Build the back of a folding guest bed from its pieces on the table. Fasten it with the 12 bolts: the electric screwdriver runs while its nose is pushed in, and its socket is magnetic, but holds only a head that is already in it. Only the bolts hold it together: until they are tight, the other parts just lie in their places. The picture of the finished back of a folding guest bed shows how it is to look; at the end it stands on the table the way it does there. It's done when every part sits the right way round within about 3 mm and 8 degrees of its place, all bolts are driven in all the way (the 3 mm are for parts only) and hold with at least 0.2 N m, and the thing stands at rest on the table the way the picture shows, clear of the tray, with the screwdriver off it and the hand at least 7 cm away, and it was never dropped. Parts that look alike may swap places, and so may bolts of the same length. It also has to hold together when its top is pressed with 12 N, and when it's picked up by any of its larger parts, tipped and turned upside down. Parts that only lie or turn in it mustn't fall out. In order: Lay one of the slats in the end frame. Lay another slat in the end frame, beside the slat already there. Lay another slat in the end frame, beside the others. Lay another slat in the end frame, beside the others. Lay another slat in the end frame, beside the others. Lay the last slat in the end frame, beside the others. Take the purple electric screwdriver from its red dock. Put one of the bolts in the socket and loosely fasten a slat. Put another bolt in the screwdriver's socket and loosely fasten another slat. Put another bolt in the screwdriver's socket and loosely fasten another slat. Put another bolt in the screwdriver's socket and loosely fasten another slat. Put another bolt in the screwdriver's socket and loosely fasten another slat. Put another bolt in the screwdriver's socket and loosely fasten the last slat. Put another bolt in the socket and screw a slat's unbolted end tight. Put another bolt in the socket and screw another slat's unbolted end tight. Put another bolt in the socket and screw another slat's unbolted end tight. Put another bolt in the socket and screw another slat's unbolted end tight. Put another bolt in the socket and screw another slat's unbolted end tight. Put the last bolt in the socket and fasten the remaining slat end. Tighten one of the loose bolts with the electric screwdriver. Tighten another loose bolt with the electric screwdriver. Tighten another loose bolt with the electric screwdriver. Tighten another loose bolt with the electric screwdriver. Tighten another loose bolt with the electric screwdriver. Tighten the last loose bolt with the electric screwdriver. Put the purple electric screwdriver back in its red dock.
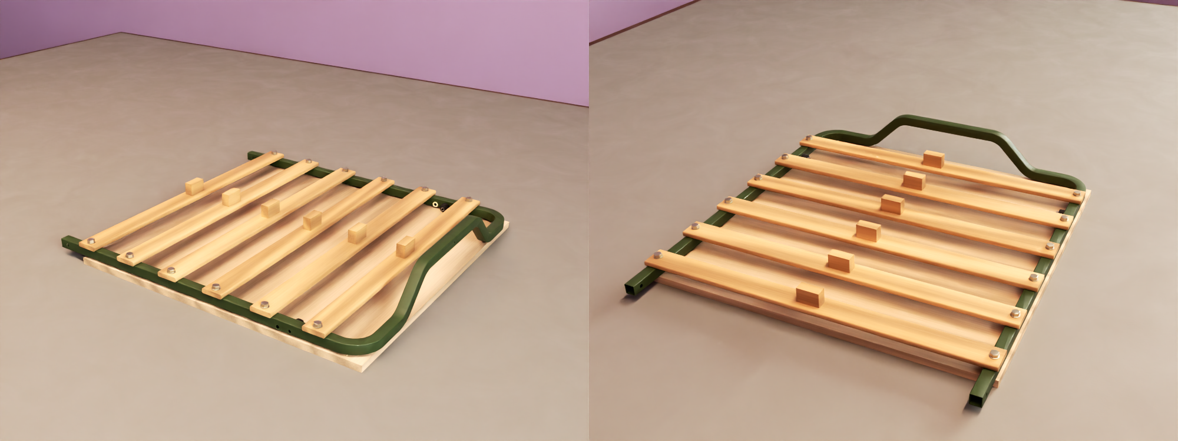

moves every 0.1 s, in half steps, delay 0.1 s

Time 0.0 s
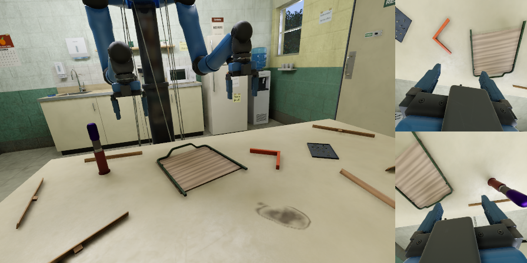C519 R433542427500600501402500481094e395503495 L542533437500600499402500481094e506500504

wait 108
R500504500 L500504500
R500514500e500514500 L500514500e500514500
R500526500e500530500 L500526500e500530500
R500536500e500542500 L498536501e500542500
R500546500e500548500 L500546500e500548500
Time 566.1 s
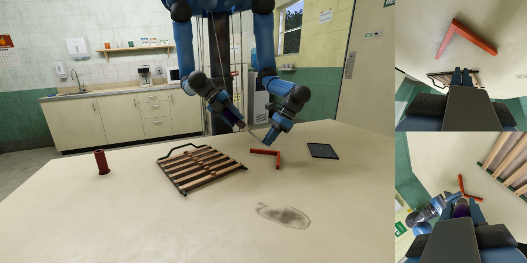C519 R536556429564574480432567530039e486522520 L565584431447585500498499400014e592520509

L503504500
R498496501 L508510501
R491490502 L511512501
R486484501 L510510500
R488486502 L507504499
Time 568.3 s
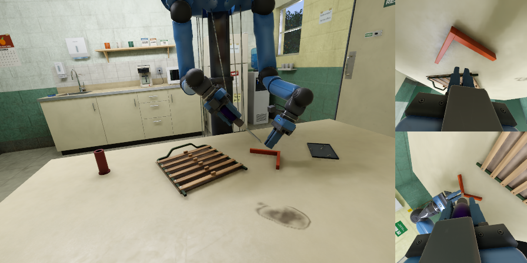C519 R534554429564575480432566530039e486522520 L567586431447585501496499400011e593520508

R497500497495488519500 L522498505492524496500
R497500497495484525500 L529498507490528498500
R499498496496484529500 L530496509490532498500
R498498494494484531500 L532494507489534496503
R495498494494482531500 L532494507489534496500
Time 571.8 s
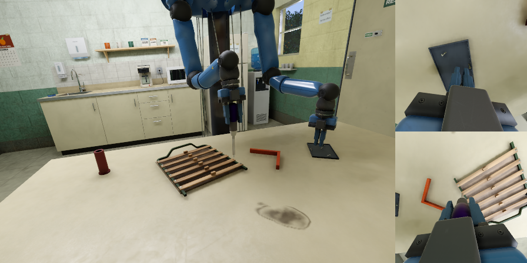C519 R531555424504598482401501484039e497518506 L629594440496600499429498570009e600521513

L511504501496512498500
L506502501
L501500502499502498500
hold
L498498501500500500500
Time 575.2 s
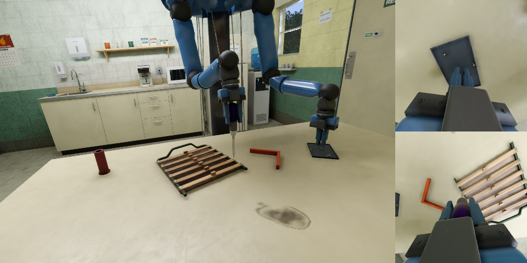C519 R531555424504598482401501484039e497518506 L631595441497600497435501576009e600521514

hold
hold
hold
hold
hold
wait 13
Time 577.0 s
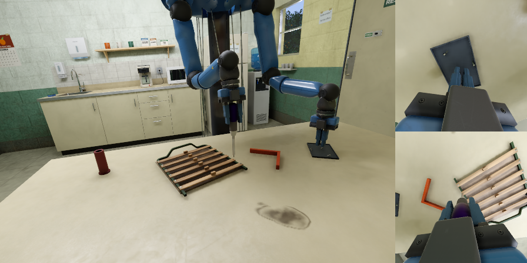C519 R531555424504598482401501484039e497518506 L631595441497600497435501576009e600521514

hold
hold
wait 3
L501500502
R497500505 L503508503500504500500
R494504508 L505516506500508500500
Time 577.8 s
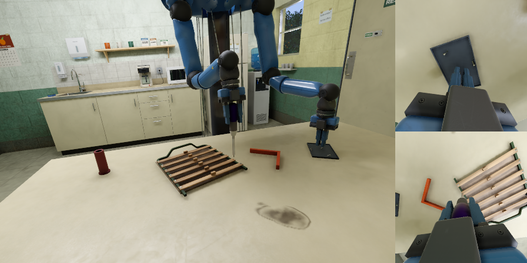C519 R531555424504598482401501484039e497518506 L631595441497600497435501576009e600521514

R495508507 L505520506500506500500
R500508503 L504520505500504500500
R501506502 L503518503
R500504500 L503514500
R500502500
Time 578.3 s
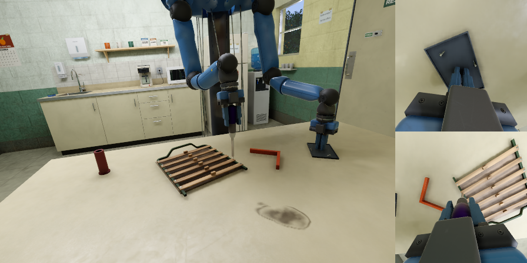C519 R530558425504598482401501484039e496518508 L632601442497600497439500579009e600521513

R498500501 L500500500500500500491
R500500503
hold
R501500502
hold
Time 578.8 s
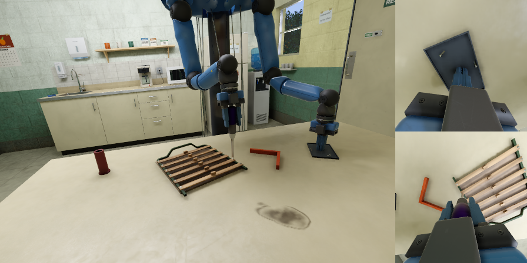C519 R530559425504598482401501484039e496518508 L632601442497600497439500579002e601521513

R500502500
hold
R500502500
hold
L500500500
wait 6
R500500500
R500496500
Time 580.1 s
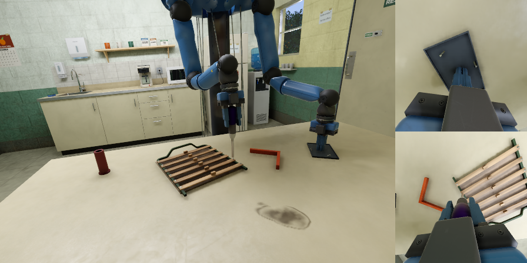C519 R530559425503598482401500484039e496518508 L632601442497600497439500579002e601521513

hold
R503496500
hold
R501498502
hold
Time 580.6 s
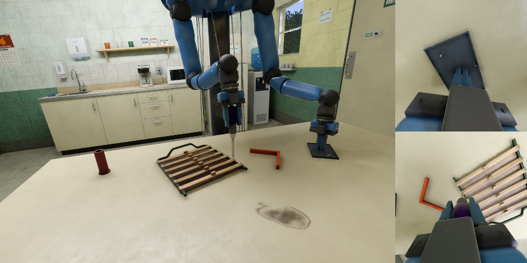C519 R530559425504598482401501484039e496518508 L632601442497600497439500579002e601521513

hold
hold
R500500500
hold
hold
hold
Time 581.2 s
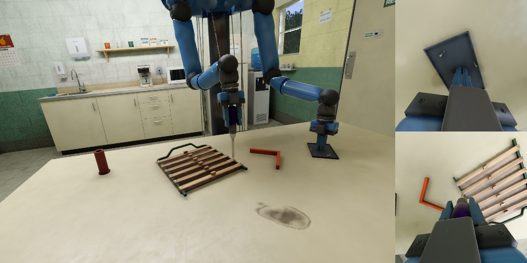C519 R530559425504598482401501484039e496518508 L632601442497600497439500579002e601521513

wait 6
R500498500
R500496500
R499496498
R496496495
R499496498
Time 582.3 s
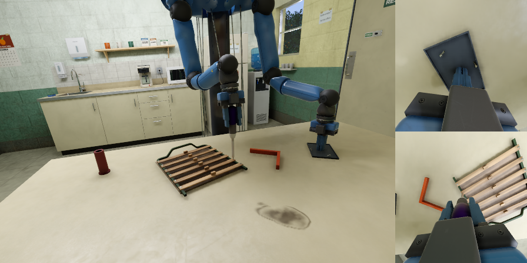C519 R530559425504598482401501484039e496518508 L632601442497600498439500579002e601521513

R504496502
R503498503
R497498503
R497498500
R502498496
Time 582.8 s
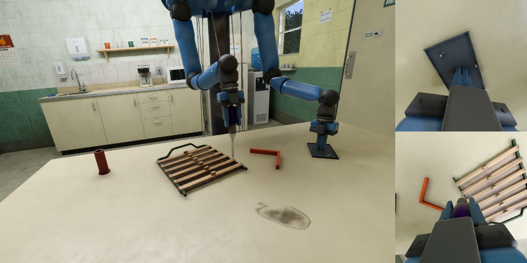C519 R530559425504598482401501484039e496518508 L632601442497600497439500579002e601521513

R503498500
R501498507
R497498505
R496498498
R500498497
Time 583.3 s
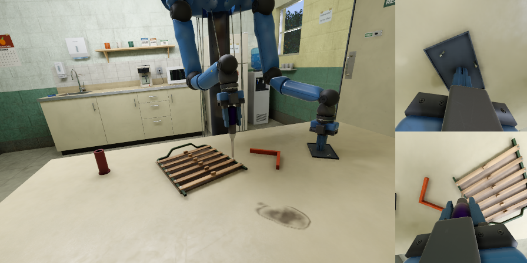C519 R530559425504598482401501484039e496518508 L632601442497600497439500579002e601521513

R504498502
R501498504
R495498504
R497498500
R505498496
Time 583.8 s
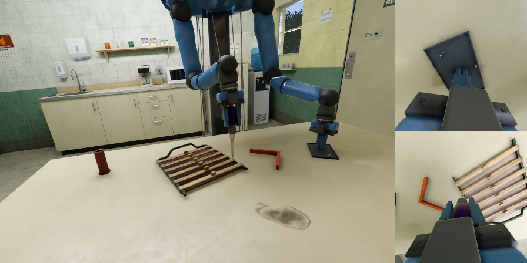C519 R530559425504598482401501484039e496518508 L632601442497600497439500579002e601521513

hold
R500496500
R497498503
hold
R501498502
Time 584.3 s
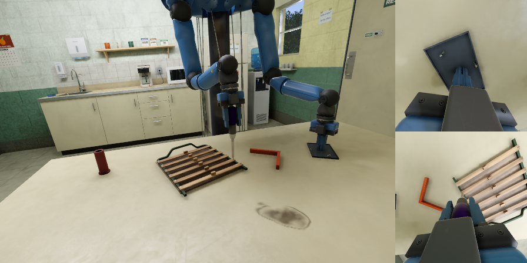C519 R530559425504598482401501484039e496518508 L632601442497600498439500579002e601521513

hold
hold
hold
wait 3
R498500501
R498504501
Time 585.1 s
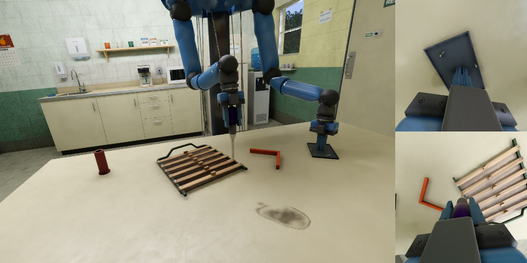C519 R530559425504598482401501484039e496518508 L632601442497600497439500579002e601521513

R500504503
R500502503
hold
hold
hold
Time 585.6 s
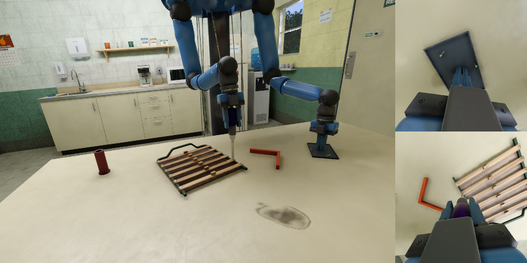C519 R530560425504598482401501484039e496519508 L632601442497600497439500579002e601521513

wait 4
R500500500
hold
R500500497
hold
R503500497
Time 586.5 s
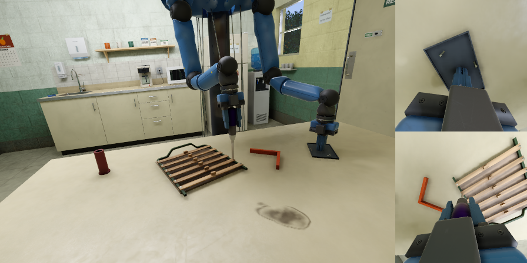C519 R530560425504598482401501484039e496518508 L632601442497600497439500579002e601521513

R503500497
R503500497
hold
hold
R498500501
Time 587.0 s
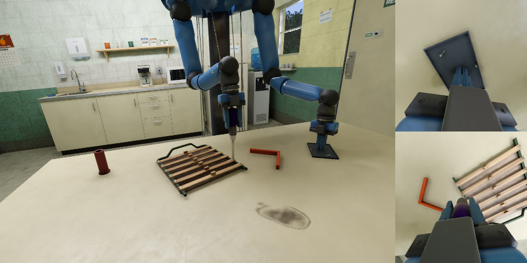C519 R530560425503598482401500484039e496518507 L632601442497600497439500579002e600521513

hold
hold
hold
hold
hold
hold
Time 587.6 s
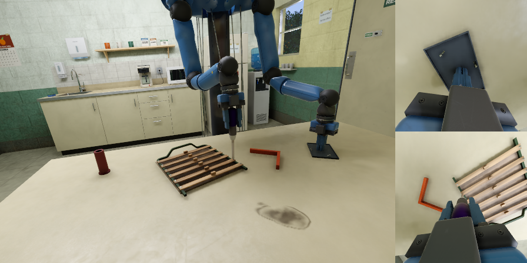C519 R530560425503598482401501484039e496518508 L632601442497600497439500579002e601521513

hold
hold
hold
hold
hold
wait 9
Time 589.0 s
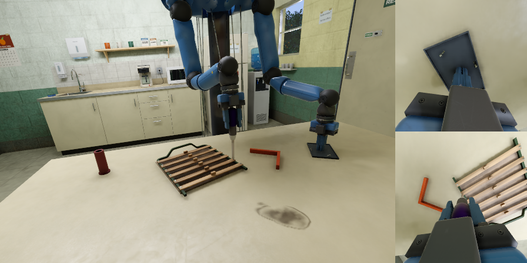C519 R530560425503598482401501484039e496518508 L632601442497600497439500579002e601521513

L500498500
R500504500 L497482500500498500500
R500506500 L494464499501494502500
R500508500 L484468500506484501500
R500510500 L474482500510472502500
R500510500 L469488497511466504500
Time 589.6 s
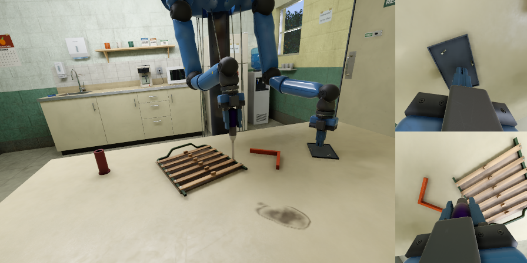C519 R530561425503598482401500484039e496518508 L629596442497600500432498573002e600521514

R498510501 L468490495511464504500
L465490495511466504500
R500510500 L468486495511466504500
L468486495511464504500
R498512501 L469488494511464504500
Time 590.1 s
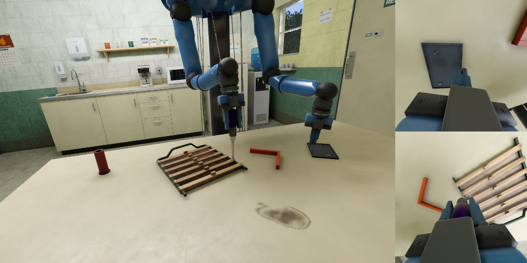C519 R530561425503598482401500484039e496518508 L620592441492599508412489545002e599520511

L469488494511466504500
L466488494511464504500
R499514498 L466490494511464504500
L466490494512466505500
R498514501 L468490495512466505500
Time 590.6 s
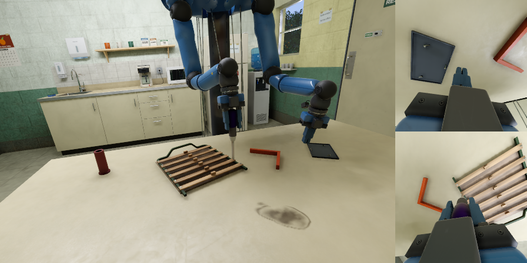C519 R530562425504598482401501484039e496518508 L611589439484598514402483512002e599520507

L466492494511464504500
L465492492511464504500
L465492492511464504500
L466494494511464504500
L465494495511466504500
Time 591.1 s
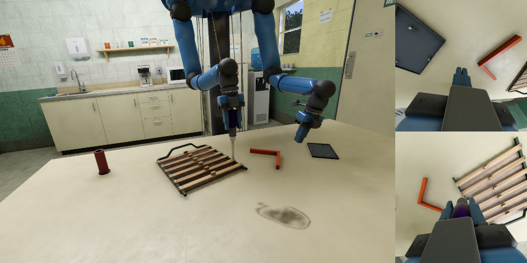C519 R530562425504598482401501484039e496518508 L602587438475595517405479476002e598519504

L466496494511466504500
L466498494511464504500
L468500493511464504500
L468500493511464504500
L467500491511466504500
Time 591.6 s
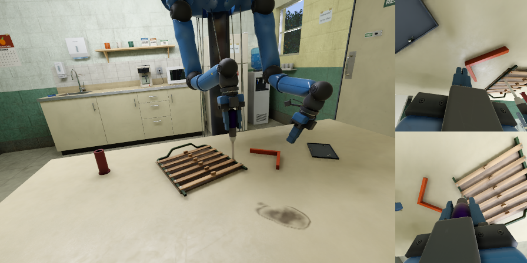C519 R530562425504598482401501484039e496518508 L593586436466592516420480444002e597519503

L465502492511466504500
L467504491511464504500
L468506493511464504500
L467504491511464504500
L464504491511464504500
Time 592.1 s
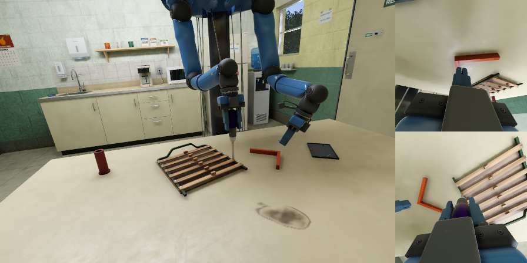C519 R530562425504598482401501484039e496518508 L583587434457589513444485418002e596519503

L467504491511466504500
L468504493511466504500
L467504491511464504500
L468504493510464502500
L471502493510468502500
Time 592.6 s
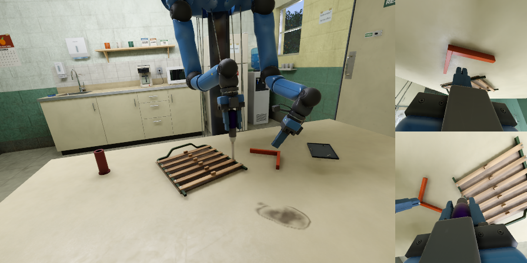C519 R530562425504598482401501484039e496519508 L574588432450587506476493403002e595519505

L471502493508470504500
L478502495507476502500
L485502497504484502500
L493500498501492502500
L499500498
